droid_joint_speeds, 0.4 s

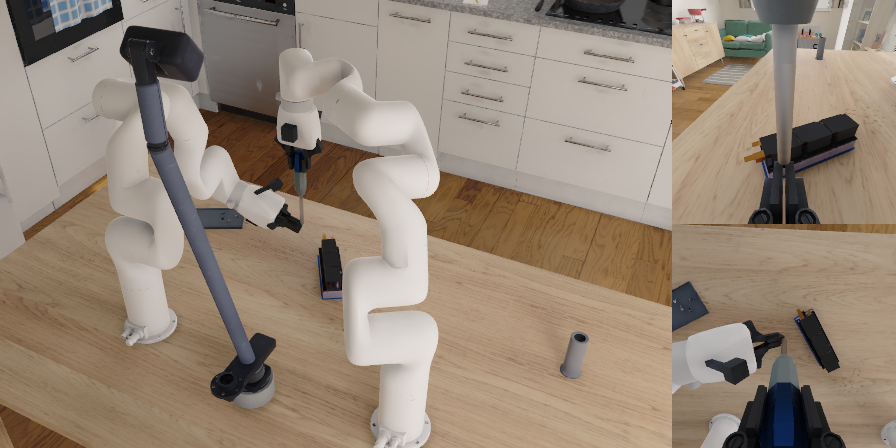R joints 33 28 24 68 -11 86 53, 452 125 315, 0 0 -100, 4 -100 0, 29. L joints -4 11 1 144 87 67 -153, 449 150 113, 16 -91 -38, -98 -18 0, 2. Camera -847 -647 1240, 71 37 -60, 46 -89 0

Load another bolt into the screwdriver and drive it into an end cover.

[0.00, 0.00, 0.00, -0.01, 0.00, 0.01, 0.00, 1.00, -0.05, -0.05, -0.05, 0.02, -0.09, 0.05, 0.03, 0.90]
